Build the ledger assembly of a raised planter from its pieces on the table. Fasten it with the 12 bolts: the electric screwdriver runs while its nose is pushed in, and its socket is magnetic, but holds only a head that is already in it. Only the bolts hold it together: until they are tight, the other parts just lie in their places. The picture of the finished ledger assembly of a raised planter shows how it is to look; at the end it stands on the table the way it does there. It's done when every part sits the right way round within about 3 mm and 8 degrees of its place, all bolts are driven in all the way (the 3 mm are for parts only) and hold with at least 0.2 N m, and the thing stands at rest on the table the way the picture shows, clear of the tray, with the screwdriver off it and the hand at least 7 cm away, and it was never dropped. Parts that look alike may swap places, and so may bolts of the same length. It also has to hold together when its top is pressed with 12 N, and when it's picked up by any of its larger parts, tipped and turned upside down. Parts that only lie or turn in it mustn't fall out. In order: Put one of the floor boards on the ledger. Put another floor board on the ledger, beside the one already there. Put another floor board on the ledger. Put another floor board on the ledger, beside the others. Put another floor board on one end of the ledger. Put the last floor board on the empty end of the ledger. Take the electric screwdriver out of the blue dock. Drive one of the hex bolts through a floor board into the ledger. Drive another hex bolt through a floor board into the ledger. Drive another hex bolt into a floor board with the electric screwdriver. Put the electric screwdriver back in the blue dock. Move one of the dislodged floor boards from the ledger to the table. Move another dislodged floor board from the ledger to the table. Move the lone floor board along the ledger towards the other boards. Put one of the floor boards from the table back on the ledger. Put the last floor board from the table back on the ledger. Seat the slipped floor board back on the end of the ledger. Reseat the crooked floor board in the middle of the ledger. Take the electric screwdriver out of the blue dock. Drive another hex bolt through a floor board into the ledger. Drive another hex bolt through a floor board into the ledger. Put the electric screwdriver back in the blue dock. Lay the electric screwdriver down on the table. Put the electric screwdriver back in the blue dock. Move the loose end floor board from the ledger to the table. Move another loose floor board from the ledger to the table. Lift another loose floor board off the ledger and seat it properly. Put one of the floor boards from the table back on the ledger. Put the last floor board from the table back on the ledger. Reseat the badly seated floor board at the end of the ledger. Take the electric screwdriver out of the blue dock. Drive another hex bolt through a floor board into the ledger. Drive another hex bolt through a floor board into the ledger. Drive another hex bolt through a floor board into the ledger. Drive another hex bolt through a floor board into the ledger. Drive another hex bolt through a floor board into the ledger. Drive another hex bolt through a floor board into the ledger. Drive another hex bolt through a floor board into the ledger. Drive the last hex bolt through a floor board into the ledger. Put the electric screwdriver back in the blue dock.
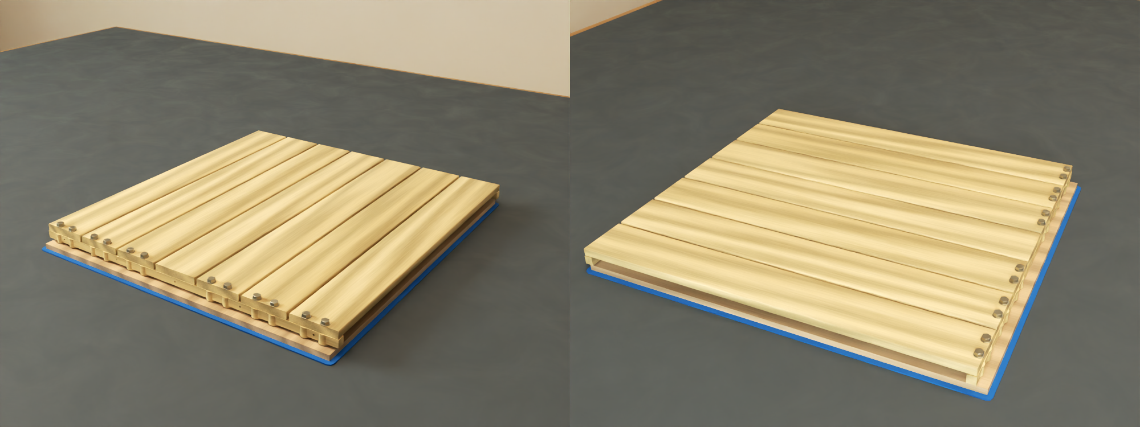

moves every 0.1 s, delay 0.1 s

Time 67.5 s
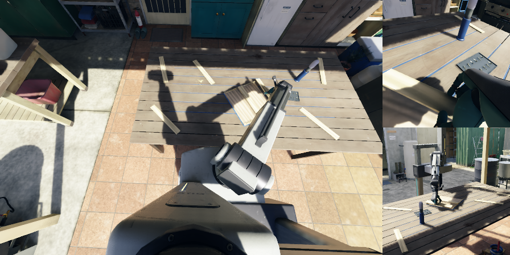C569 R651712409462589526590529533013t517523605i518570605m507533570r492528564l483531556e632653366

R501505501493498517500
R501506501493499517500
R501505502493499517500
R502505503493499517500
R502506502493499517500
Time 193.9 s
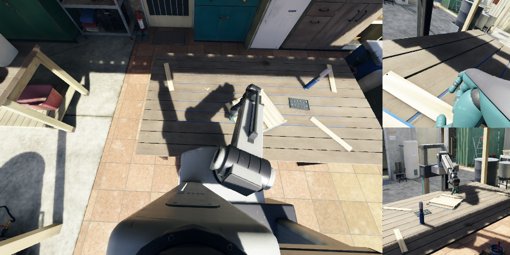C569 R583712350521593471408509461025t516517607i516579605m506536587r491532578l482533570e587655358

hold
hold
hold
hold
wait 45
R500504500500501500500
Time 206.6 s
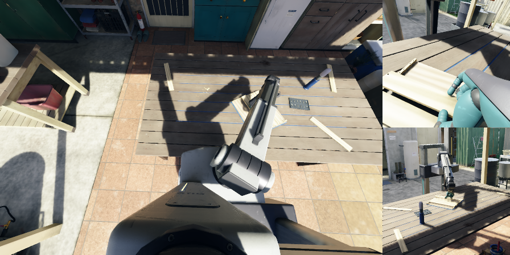C569 R618711363529590466409515461013t517525605i517572605m507533570r492528564l483531557e615656374

hold
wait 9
Rt501508497
hold
hold
hold
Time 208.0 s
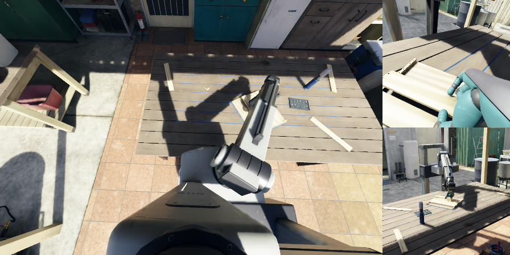C569 R618711363529590466409515461013t517525605i518572605m507533570r492528564l483531557e615656374

R501501501501501499500
R501502501
R501502501501502499500
R501502501
R501503501501500500500
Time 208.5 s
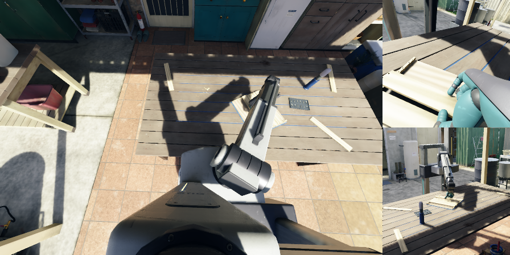C569 R619712363529590467408517464013t517525605i518572605m507533570r492528564l483531557e615656373

R500503501501500500500
R500503500
R500503500
R500502501
R500501501
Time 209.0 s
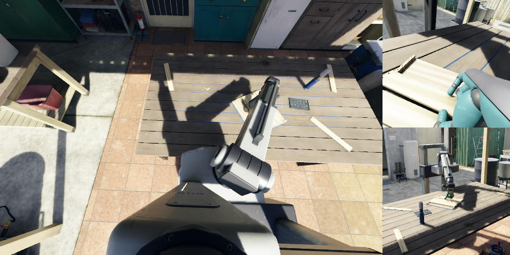C569 R619714363529590468408517464013t517525605i518572605m507533570r492528564l483531557e616658373

hold
hold
R500500501
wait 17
Rt500507497i501492496
Rt500503499i500496499r500500499
Rt500499500i500501500r500499500
Rr499500500
Rt500499500r500500499
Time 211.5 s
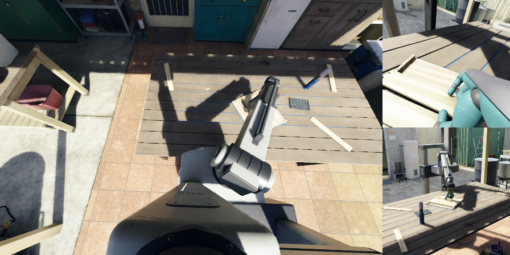C569 R619714363529590468408517464013t517524605i517573605m507533570r492528565l483531557e616658373

Rt500498501i500502500m500500502r500501501l500500502
Rt499495502i499505500m500501508r500501505l500499505
Rt499494502i499505500m500501511l499500509
Rm500502511r499502510l499500505
Rt500498500m499503508l500500503
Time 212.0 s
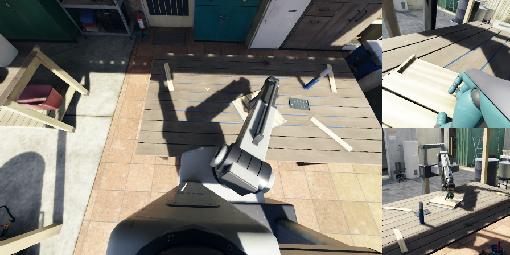C569 R619714363529590468408517464021t516519607i517577605m507533579r492529570l483531563e616658373

Rm499502506r499502506l500500505
Rr500501503l500502506
Rl500502506
R500497500m500501501r500500501l500501502
R500493500l500500502
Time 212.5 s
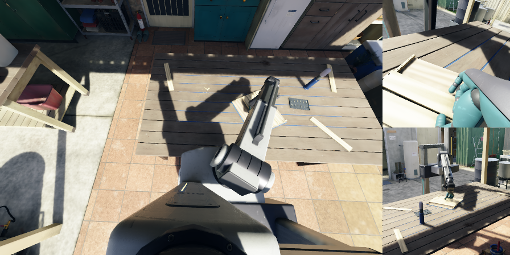C569 R619713363529590468408517464024t517518606i516578605m506536586r491531578l482532570e616657373

R501489501
R501485502
R500487501
hold
hold
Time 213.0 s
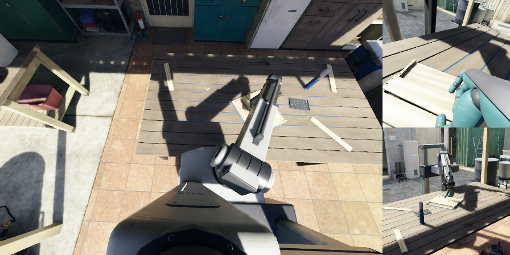C569 R619708363529590468408517464024t517518606i516578605m506536587r491531578l482532570e616652373

hold
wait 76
R500500501
R497498504501501500500t500499500
R492495509502502501500
R487494512505506502500
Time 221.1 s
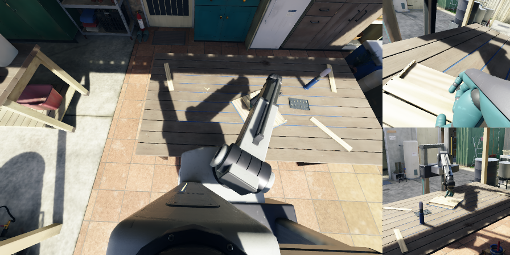C569 R618707364529590469408517465025t517518606i516578605m506536587r491531578l482532570e615651374

R484495513509511503500
R483496514511513504500
R483496515512514503500
R481497516512515502500
R478499517511516502500
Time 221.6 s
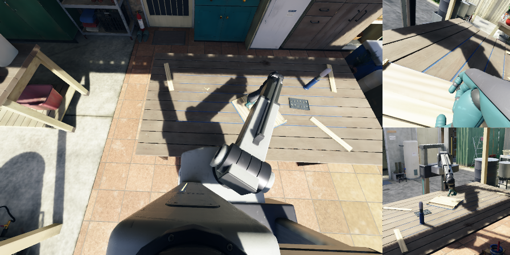C569 R609705372519596480402517488025t517517606i516578605m506536587r491531578l482532570e612646369

R477500517510516501500
R477499517508517501500
R475498517506518501500
R473498517505518500500
R473499517503518500500
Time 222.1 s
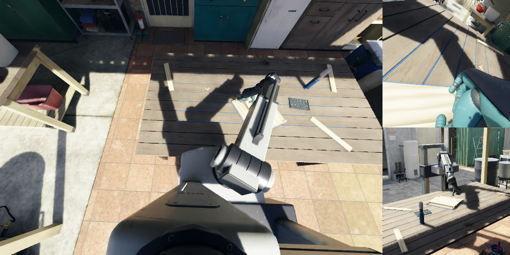C569 R596704382513598489403515521025t517517606i516578605m506536587r491531578l482532570e603644364

R474500518502519501500
R474499518501519501500
R472498518501519501500
R471497518501519501500
R472498517500519501500
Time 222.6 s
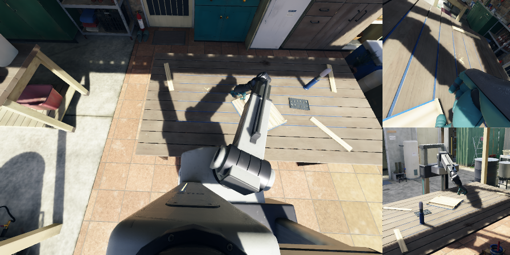C569 R581704391508599487417514553025t517517606i516578605m506536587r491531578l482532570e590644364

R472500518500519501500
R472502518500519501500
R472502517501519501500
R470501516501519501500
R468500515500519502500
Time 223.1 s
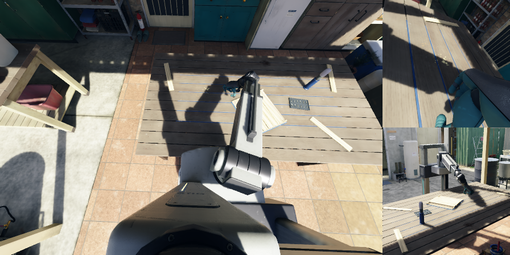C569 R565704400502599485440513579025t517517606i516578605m506536587r491531578l482532570e575644366

R468500516500518502500
R468500516501518502500
R468500515501519502500
R469500514501519502500
R470501515501518502500
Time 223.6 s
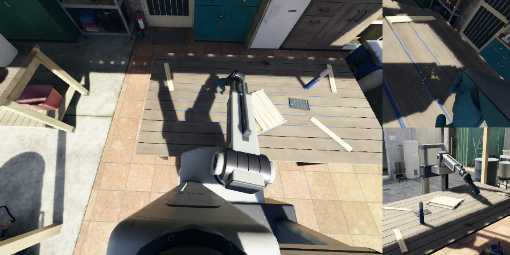C569 R548703408493599486470512595025t517517606i516578605m506536587r491531578l482532570e557644367

R470501515500518502500
R469501514500518502500
R470501512501517503500
R472501510501517503500
R473501510501516502500
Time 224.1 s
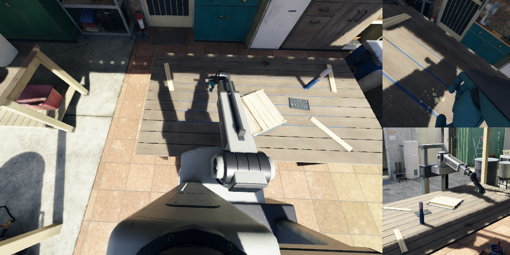C569 R531704415485598490502511599025t517517606i516578605m506536587r491531578l482532570e540645369

R472501511501516502500
R472501510501516502500
R471501509501516503500
R470501509502516503500
R468500508502516502500
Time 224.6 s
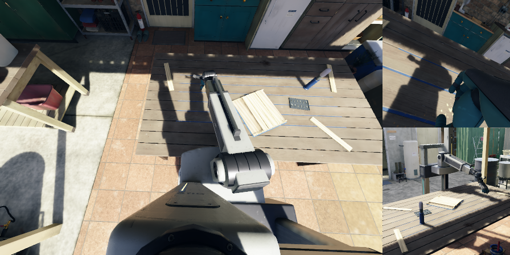C569 R514705421478598498534510593025t517517606i516578605m506536587r491531578l482532570e522646372

R468500509502516502500
R469500510502517503500
R469502510502517503500
R468503511502518502500
R467504510502518502500
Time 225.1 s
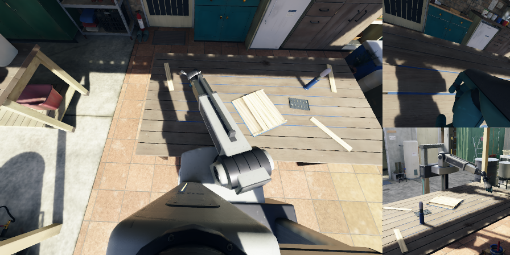C569 R496705427475596509561508578025t517517606i516578605m506536587r491531578l482532570e502648376

R467504508503518503500
R467504507503518503500
R467503507503518502500
R466503507503518501500
R466503506503518501500
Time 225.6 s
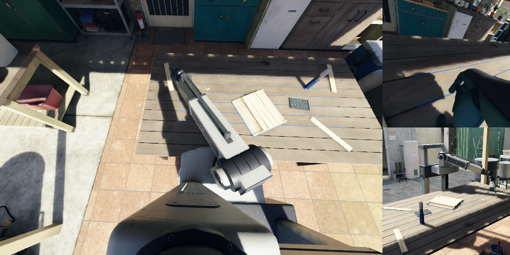C569 R479707431476595522582508556025t517517606i516578605m506536587r491531578l482532570e478652380

R466504505503518502500
R466505504503518502500
R467506504503516501500
R467507504502514500500
R473508504501510500500
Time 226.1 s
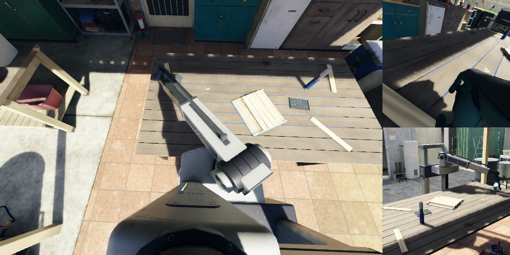C569 R461709433484593534596507527025t517517606i516578605m506536587r491531578l482532570e454656386

R480510504
R489508502
hold
R500500500
hold
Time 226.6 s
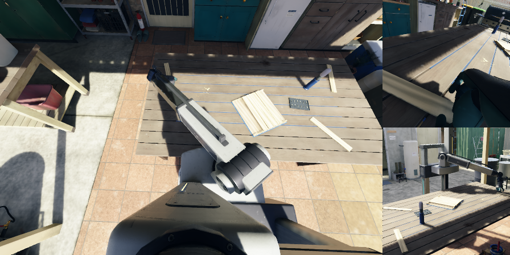C569 R453713434486592535597507522025t517517606i516578605m506536587r491531578l482532570e448659388

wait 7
R501502500
R501506500
R501510500
R501511500
R501510500
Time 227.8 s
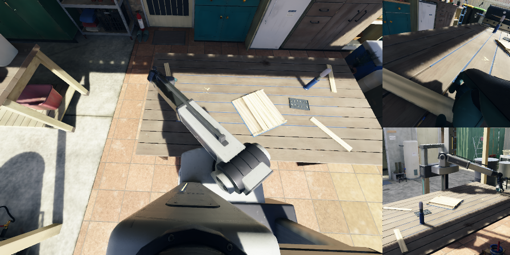C569 R453717434486592535597507522025t517517606i516578605m506536587r491531578l482532570e448662388

R501507500
R501505500
R501505500
R501505501
R500504501500500501500
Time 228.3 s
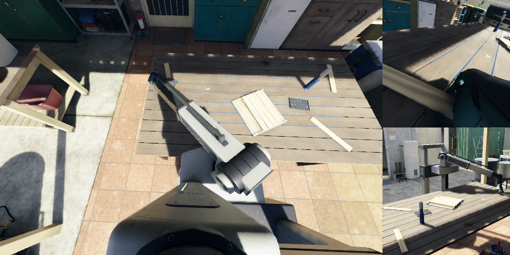C569 R453719434486592535597507522025t517517606i517578604m506536587r491531578l482532570e448665388

Ri499502501
hold
Ri499502502
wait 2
Ri499502502
Ri498502502
Rt500502499i499499501
Rt500504498i500496501
Rt500504498
Rt500504499i500496501
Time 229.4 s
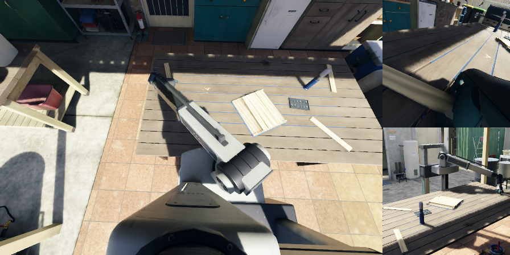C569 R453719434486592536597506522021t517521605i517577604m506537587r491531578l482532570e448665388

Rt501505499i500496501
Ri500496501
Rt500499500i500496501
Rt500500499i500498500
Rt500504499i500495499m500499497r500499496l501500498
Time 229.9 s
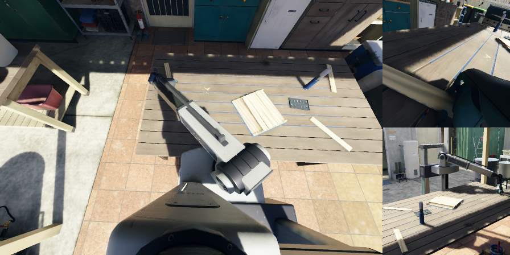C569 R453719434486592536597506522018t517523604i517574605m506537587r491531578l482532570e448665388

Rt501508498i501492498m501498496l502499496
Rm501498496r500499496
Rt501508498i501492498m500498496r500499496l502499496
Rm500498496r500499496l501499496
R500502500t500508498m500499496r500499496l501499496
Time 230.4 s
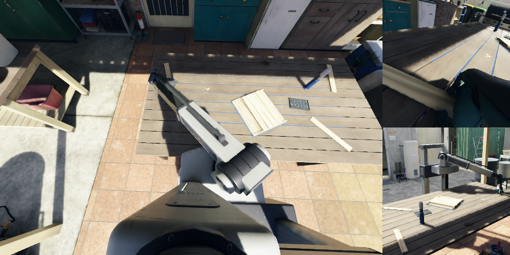C569 R453720434485592536597507522015t517524604i517573604m506534581r492530574l483530564e448665388

Rm500499496r500499496l501499496
Rm500499496r500499496l501500497
Rm500499496r500499496
Rm500499496r500499496l500501498
Rm500499496r500499496
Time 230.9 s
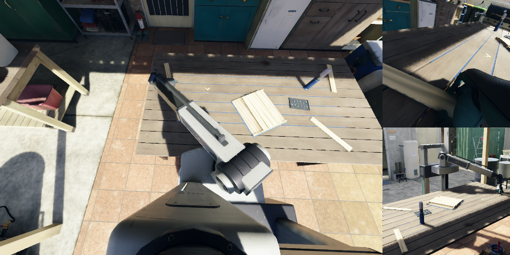C569 R453719434485592536597507522014t517524604i517573604m507532575r492528569l484530559e448665388

R501500501m500500496r500500496l500501499
R501498499l500501499
R503498493i501493499m500501498r500500497
R506499486t501509497i501493499r500500497
R508500481
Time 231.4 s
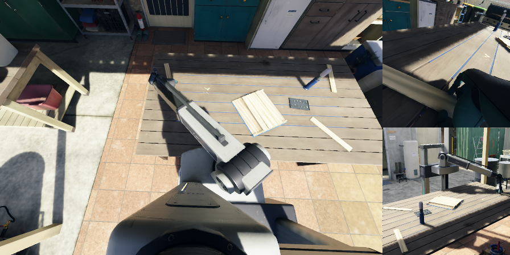C569 R454719431485592535597507522013t517524605i518572604m507533570r492528565l483531557e450664385

R508500477i501492498r500501498
R508501473i501492497r500501498
R508501472
R509500470
R510499471l501500500
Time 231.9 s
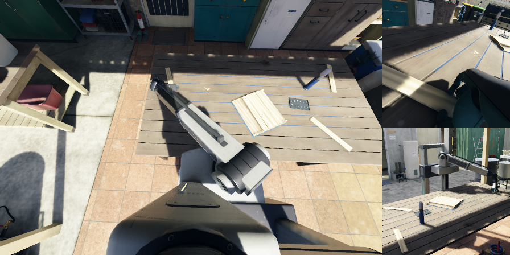C569 R459719415485592536597507522013t518525605i518572605m507533570r492529564l483531557e454663371

R510500473
R508500476
R506500480
R504500486t500506498i501495498
R502500493t500501500i500499500r500500499
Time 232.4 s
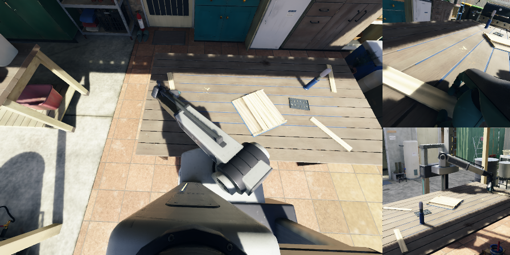C569 R462719404485592536597507522013t518525605i518572605m507533570r492529564l483531556e458662359

R501500498t500499500i500501500r500500501
Rr499500500
Rt500498500i500502500r499500500
Rr500500499
Rt499496501i499505500
Rt499495502i499505501m500501506r500500503l500500505
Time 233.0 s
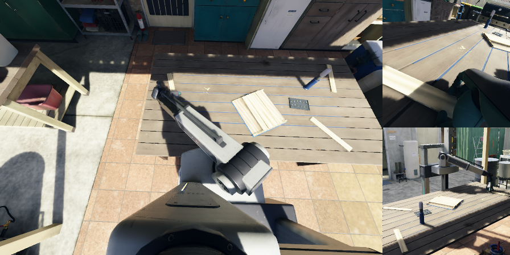C569 R462719404485592535597507522016t517522605i518575605m507533570r492529565l483531556e458662359

Rm500502509r499501507
Ri499502500m500502509r499501505l499501510
Rm500502508r500500503l499500505
Rm500502507r500501503l500500506
R501499501m500501506r500501503l500500505
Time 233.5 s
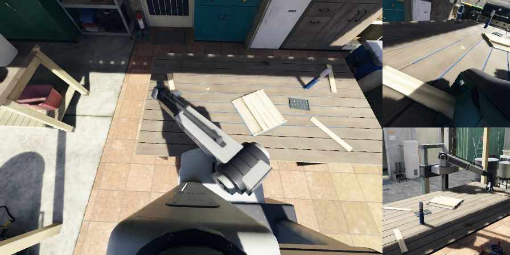C569 R462719404485592535597507522024t517518607i516579605m507536584r492530573l482531566e458662359

R501496500r500501503l500501506
R500492500r500501503l500501502
R500487501t500500499m500501501r499501503l500501502
R501487501
R501493501
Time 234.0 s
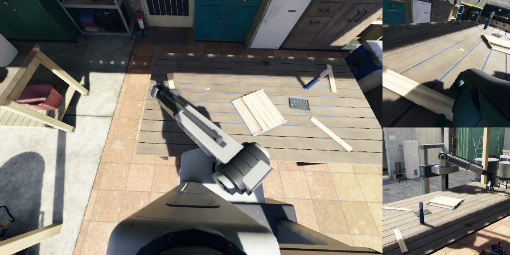C569 R462714404485592535597508522025t517518606i516579605m507536587r491531578l481532570e458658359

R501498501l501501501
hold
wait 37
R501496504
R503490510499500500500
R505488519497500499500
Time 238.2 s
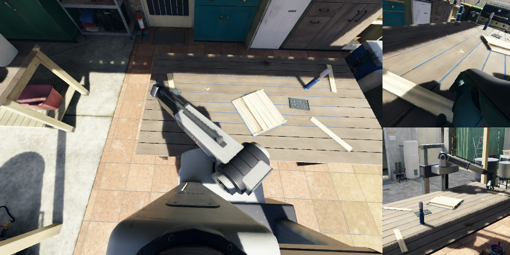C569 R462712405485592535597507522025t517518606i516579605m507537587r491532578l482532570e458656360

R507490528495500499500
R509493537494500499500
R510494544494499499500
R512497547494499499500
R515502547494500498500
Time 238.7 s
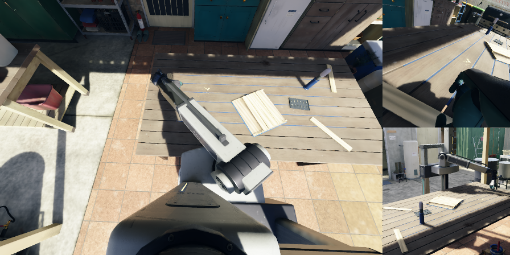C569 R467708425487596524597508522025t517518606i516579605m507537587r491532578l482532570e460652383

R515506544494500498500
R513511538495499499500
R511514529497499500500
R508515520498500500500
R504511511
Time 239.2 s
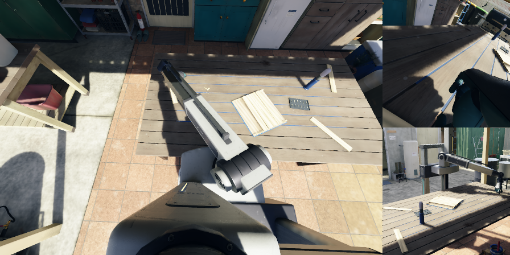C569 R473714443489598516597508521025t517518606i516579605m507537587r491532578l482532570e464657404

hold
hold
hold
R501500500
hold
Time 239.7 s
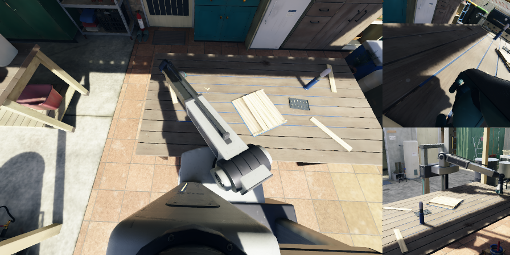C569 R473715444489598516597508521025t517518606i516579605m507537587r491532578l482532570e464658405

hold
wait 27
R497495497501500500500
R493489492503500500500
R485488484506500501500
R477492476508500502500
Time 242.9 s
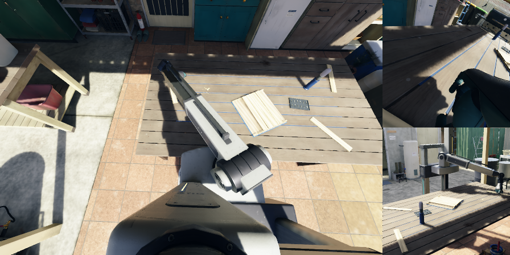C569 R470712440488597521597507522025t517518606i516579605m507537587r491532578l482532570e461655399

R475496472509501502500
R476499471509501502500
R481503476507500502500
R488506483505500501500
R494506491503500501500
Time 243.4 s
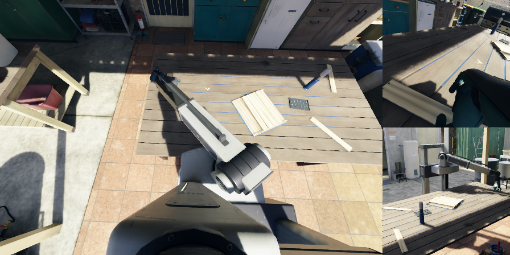C569 R458712428486593535597507522025t517518606i516579605m507537587r491532578l482532570e453658381

hold
hold
hold
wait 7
R500502500
R500506500
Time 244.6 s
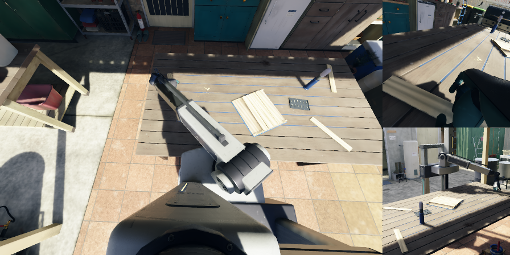C569 R457713427485592536597507522025t517518606i516579605m507537587r491532578l482532570e453659380

R500509501
R501510501
R501510500
R501508500
R500505500
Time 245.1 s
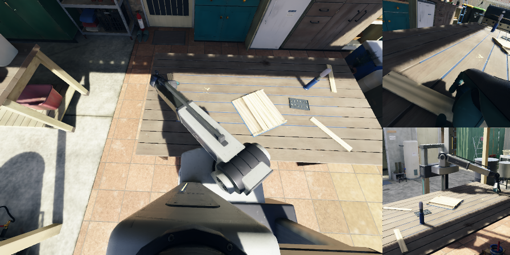C569 R457718427485592536597507522025t517518606i516579605m507537587r491532578l482532570e452663380

R501504501
R501503501
hold
hold
Ri500500501
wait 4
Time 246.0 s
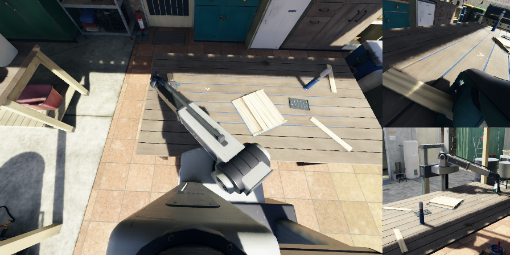C569 R457719427486592536597507522024t517518606i516579605m507537587r491532578l482532570e452664380

hold
Rt500502499i500498500
R500502500t500504498i500495500
Rt500504498
R501503500t500504498i500495500
R501503500t501505499i501495500
Rt500499500
R500503500t500502500i500498500
Rt500506499i500495499m500498496r501499496l501499497
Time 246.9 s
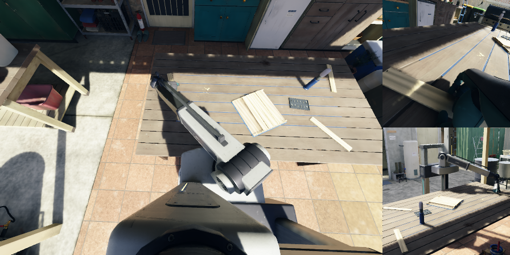C569 R457719426486592536597506522018t517522604i517573605m507537587r491532578l482532570e452664380

Rt501510498i501493498l502499496
Rm500498496r500499496
Rt501509497i501492498m500498496r500499496l502500496
Rm500498496r500499496l501499496
R501502501m500499496r500499496l501499496
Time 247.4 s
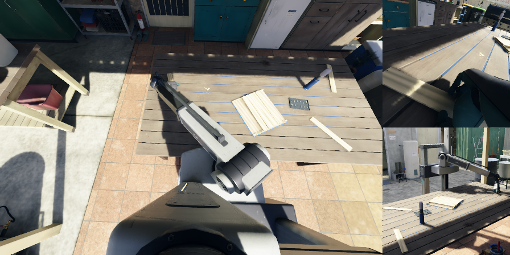C569 R457719426486592536597507522015t517524604i518573604m507533580r492530573l483531564e452664380

R501498501m500499496r500499496l501499496
R501495500m500499496r500499496l501500496
R502493500t501509497m500499496r500499496
R502490501i501492497m500499496r500499496l500500498
R501486501i501491497m500499496r500500496l500500498
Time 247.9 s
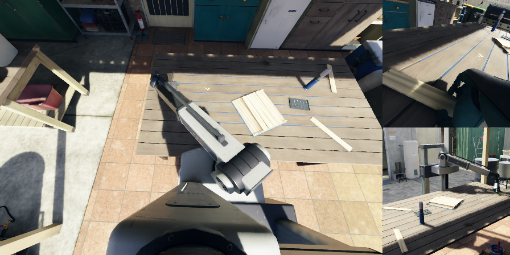C569 R458716426485592535597507522012t518525604i517572605m507532574r492529568l484530559e453662380

R500485501m500500497r500500496
R500485500m500500497l500501499
R501486500m500501498r500500497
Rt499508498
R501498501
